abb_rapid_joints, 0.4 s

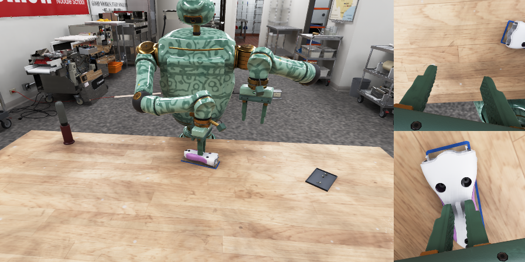R joints 71 -2 -69 80 102 -131 -135, 480 55 811, -1 -1 -100, 96 -28 0, 15. L joints 93 51 -69 112 139 -133 -89, 478 245 964, 0 0 -100, -28 -96 0, 57. Torso joints 243. Base. Camera 1311 99 1326, -89 -7 -45, -8 100 1
T_ROB_R: MoveAbsJ [71.1,-1.8,-68.7,79.7,102.2,-130.6,-135.0], vmax, fine, tool0;
T_ROB_R: g_MoveTo 15.5;
T_ROB_L: MoveAbsJ [93.3,51.5,-69.3,111.6,138.7,-132.6,-88.7], vmax, fine, tool0;
T_ROB_L: g_MoveTo 57.5;
Set_torso [243.3];
Set_base [0.0,0.0,0.0];

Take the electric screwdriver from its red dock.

T_ROB_R: MoveAbsJ [78.7,-1.1,-69.6,82.0,113.3,-134.7,-128.3], vmax, fine, tool0;
T_ROB_R: g_MoveTo 20.4;
T_ROB_L: MoveAbsJ [93.3,51.5,-69.3,111.6,138.7,-132.5,-88.8], vmax, fine, tool0;
